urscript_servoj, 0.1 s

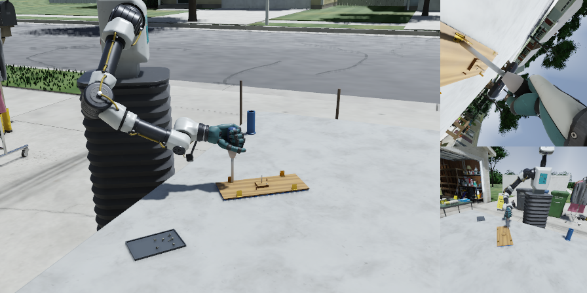R joints -28 44 92 -106 -20 61, 408 -442 163, 69 -71 -11, 70 70 -11, 0, tips 36 63 103, 20 36 69, 6 34 69, -9 31 64, -22 31 61. Torso joints 430. Base. Camera 207 -1821 692, 8 93 -35, 100 -9 -1
servoj([-0.4805, 0.7711, 1.6072, -1.8516, -0.3460, 1.0594])
rq_move(255)
set_thumb([0.036, 0.063, 0.103])
set_index([0.020, 0.036, 0.069])
set_middle([0.006, 0.034, 0.069])
set_ring([-0.009, 0.031, 0.064])
set_little([-0.022, 0.031, 0.061])
set_torso([0.430])
set_base([0.000, 0.000, 0.0000])

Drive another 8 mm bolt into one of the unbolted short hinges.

servoj([-0.4767, 0.7701, 1.6039, -1.8530, -0.3409, 1.0612])
set_thumb([0.035, 0.065, 0.102])
set_index([0.021, 0.045, 0.055])
set_middle([0.004, 0.045, 0.061])
set_ring([-0.011, 0.044, 0.055])
set_little([-0.020, 0.040, 0.047])
set_base([0.000, 0.000, -0.0003])
